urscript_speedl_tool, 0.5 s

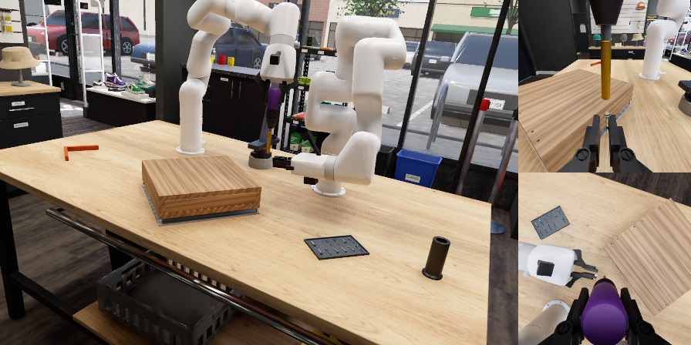R 61 173 1162, -7 93 -37, -98 0 20, 36. L 103 371 1131, -89 11 44, 44 1 90, 10. Camera 522, 3 34 94, 100 -9 0

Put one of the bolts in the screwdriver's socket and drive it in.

speedl(in_tool([-0.059, 0.125, -0.058, -0.03, -0.02, 0.08]), a=5) # right
rq_move(252) # right
speedl(in_tool([-0.045, -0.033, -0.163, -0.08, -0.77, 0.41]), a=5) # left
rq_move(226) # left
